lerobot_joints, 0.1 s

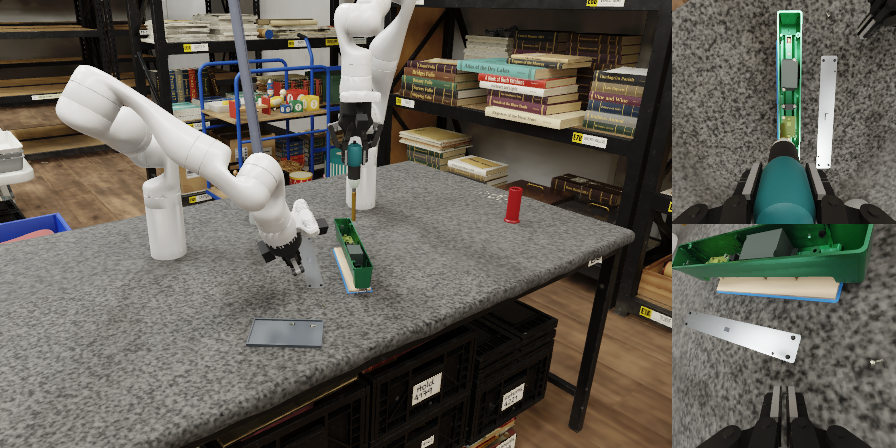R joints -32 66 -62 91 23 63 46, 463 -182 82, -35 48 -81, 87 -15 -47, 4. L joints 11 24 -46 89 17 74 -30, 379 45 283, 0 0 -100, -47 -88 0, 36. Camera 1412 -773 628, -75 55 -37, 59 81 1
{"right_j1.pos": -32.0, "right_j2.pos": 65.7, "right_j3.pos": -61.8, "right_j4.pos": 91.4, "right_j5.pos": 22.5, "right_j6.pos": 63.0, "right_j7.pos": 46.0, "right_grip.pos": 4, "left_j1.pos": 10.5, "left_j2.pos": 23.8, "left_j3.pos": -45.5, "left_j4.pos": 88.9, "left_j5.pos": 17.3, "left_j6.pos": 74.4, "left_j7.pos": -30.0, "left_grip.pos": 43}

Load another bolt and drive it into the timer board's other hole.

{"right_j1.pos": -26.8, "right_j2.pos": 66.7, "right_j3.pos": -64.1, "right_j4.pos": 86.7, "right_j5.pos": 29.5, "right_j6.pos": 69.4, "right_j7.pos": 56.2, "right_grip.pos": 8, "left_j1.pos": 10.5, "left_j2.pos": 23.8, "left_j3.pos": -45.5, "left_j4.pos": 88.8, "left_j5.pos": 17.3, "left_j6.pos": 74.5, "left_j7.pos": -30.0, "left_grip.pos": 32}
